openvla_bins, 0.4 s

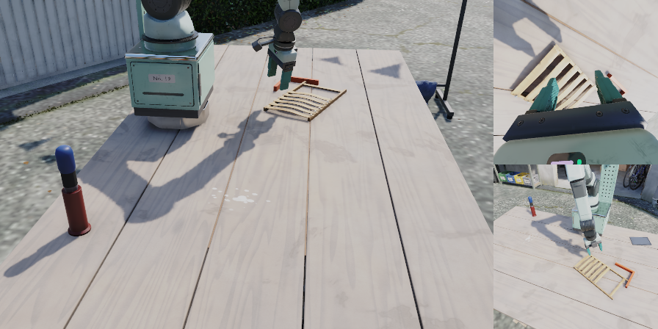R 102 -278 1612, -9 72 69, -46 -65 61, 70. Camera 634, 0 -88 -48

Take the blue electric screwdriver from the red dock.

90 145 66 139 160 170 189
